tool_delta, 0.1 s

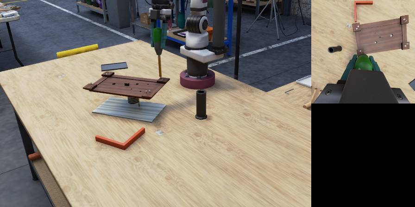R -14 394 1298, -11 98 -17, -79 1 61, 37. Camera 667, -3 45 89, 100 6 0

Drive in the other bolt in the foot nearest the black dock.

R500500502500500500490
